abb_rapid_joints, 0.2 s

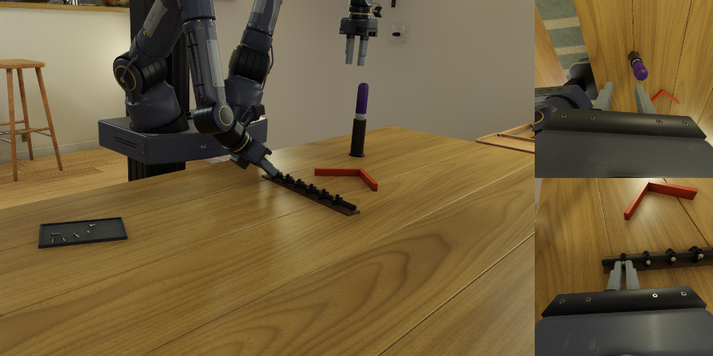R joints -12 49 -27 114 77 52 25, 431 -71 31, 11 75 -65, 99 -17 -3, 6. L joints -33 1 -41 98 -20 80 -105, 372 338 283, -1 -1 -100, 98 -18 -1, 38. Torso joints 456. Base. Camera 1264 -976 397, -65 70 -30, 72 69 5
T_ROB_R: MoveAbsJ [-12.1,48.9,-27.4,114.3,77.4,51.6,25.0], vmax, fine, tool0;
T_ROB_R: g_MoveTo 6.2;
T_ROB_L: MoveAbsJ [-33.2,1.1,-41.2,97.6,-19.5,79.5,-105.1], vmax, fine, tool0;
T_ROB_L: g_MoveTo 38.4;
Set_torso [455.5];
Set_base [0.0,0.0,0.0];

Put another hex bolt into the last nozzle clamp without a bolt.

T_ROB_R: MoveAbsJ [-12.1,49.0,-27.3,114.3,77.5,51.6,24.9], vmax, fine, tool0;
T_ROB_R: g_MoveTo 0.2;
Set_base [0.0,-0.1,0.0];
